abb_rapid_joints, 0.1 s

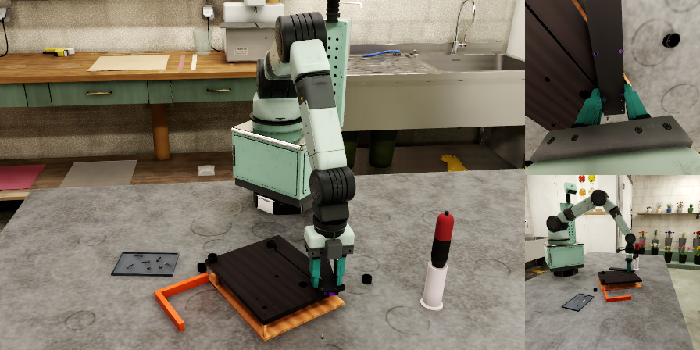R joints -45 58 7 91 -11 32 9, 346 373 65, 0 0 -100, -74 67 0, 41. Camera 1141 840 712, -71 -58 -40, -63 78 0
MoveAbsJ [-44.9,57.9,6.5,90.6,-10.5,31.9,9.5], vmax, fine, tool0;
g_MoveTo 40.9;

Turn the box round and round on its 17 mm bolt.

MoveAbsJ [-43.1,57.9,8.6,91.0,-14.0,31.9,2.2], vmax, fine, tool0;
g_MoveTo 1.0;
